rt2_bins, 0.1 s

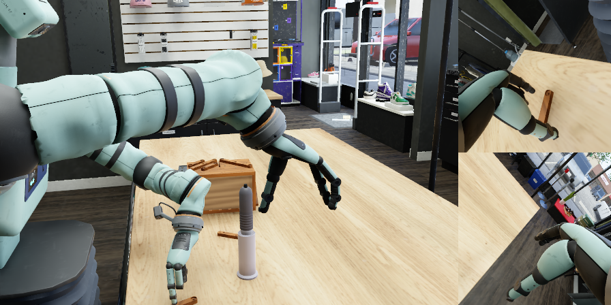R 544 -330 296, 0 0 -100, 100 0 0, 81, tips 13 -10 103, 18 89 104, 3 89 105. L 373 -101 37, 1 0 -100, 31 95 1, 46, tips 12 1 105, 12 -79 106, 5 -37 62. Base. Camera 348 -906 543, 16 95 -27, 98 -18 -3

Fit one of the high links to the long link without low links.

0 128 128 128 128 128 128 0 128 128 128 128 128 128 128 128 128 128 127 128 128 128 114 90 128 129 128 128 126 128 128 128 128 128 128 128
